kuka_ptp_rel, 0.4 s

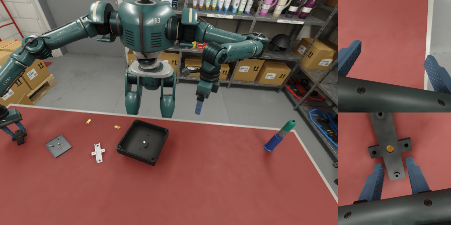R joints 72 53 -111 33 -65 62 -69, 476 -595 15, 0 0 -100, 70 -72 0, 36. L joints 89 65 -81 114 -87 98 -61, 410 291 258, 0 1 -100, -94 34 0, 100. Torso joints 408. Base. Camera 899 171 677, -70 -2 -71, -8 100 5

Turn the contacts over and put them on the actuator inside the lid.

R: PTP_REL {A1 -0.03, A2 0.17, A3 -0.01, A4 0.27, A5 0.00, A6 -0.11, A7 0.02}
R: GRIP(0.1)
